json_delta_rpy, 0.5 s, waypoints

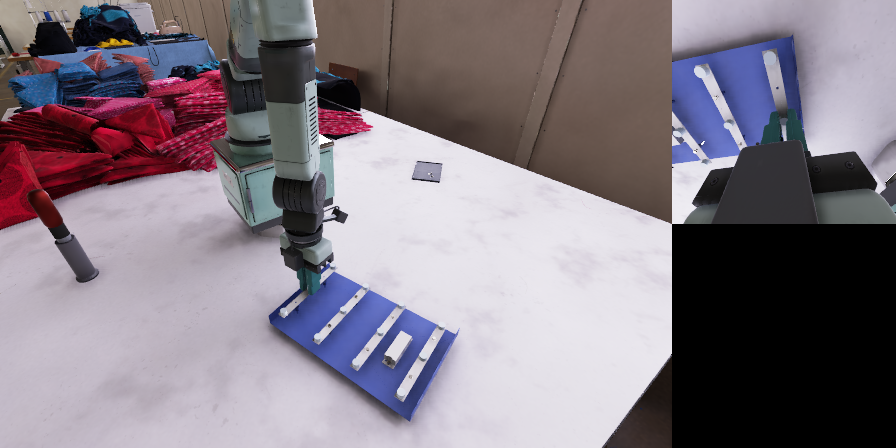R 330 -95 56, 0 0 -100, -95 -32 0, 12. Camera 772 -308 553, -69 44 -58, 56 83 -3

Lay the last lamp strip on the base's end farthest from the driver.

{"arm": {"position": {"x": 1.0, "y": 1.8, "z": -6.0}, "rotation": {"roll": 0.0, "pitch": -0.3, "yaw": -0.2}, "grip": 0.04}}
